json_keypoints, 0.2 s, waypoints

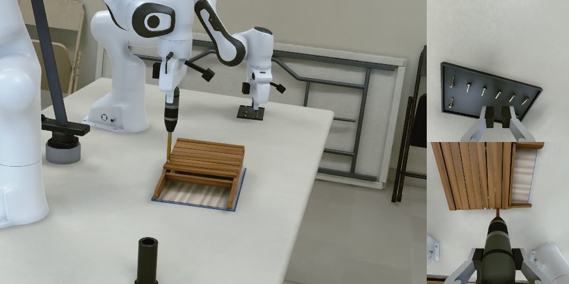R 332 -37 251, 0 0 -100, 11 -99 0, 37. L 434 696 39, 0 0 -100, 41 -91 0, 10. Camera 830 -1692 751, -21 92 -34, 97 25 8
{"right": {"points": [331.4, -37.2, 370.6, 328.5, -9.1, 250.6, 334.9, -65.4, 250.6]}, "left": {"points": [434.3, 696.3, 158.9, 440.2, 682.4, 38.8, 427.7, 710.1, 38.9]}}

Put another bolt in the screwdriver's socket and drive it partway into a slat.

{"right": {"points": [331.9, -38.9, 371.6, 331.0, -27.8, 251.6, 333.4, -49.0, 251.5]}, "left": {"points": [434.4, 696.3, 158.9, 440.3, 682.4, 38.9, 427.8, 710.1, 38.9]}}
